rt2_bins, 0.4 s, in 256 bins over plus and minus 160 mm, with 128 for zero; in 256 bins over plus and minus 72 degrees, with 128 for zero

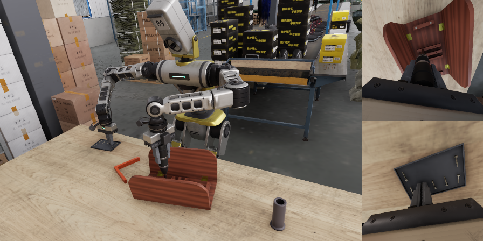R 309 -386 775, 0 1 -100, 6 -100 -1, 2. L 497 151 944, 1 0 -100, -97 23 -1, 38. Base. Camera 1087 664 1462, -74 -52 -43, -53 84 -10

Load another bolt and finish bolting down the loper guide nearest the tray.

0 128 128 130 128 128 128 255 128 128 130 128 128 128 255 128 128 128
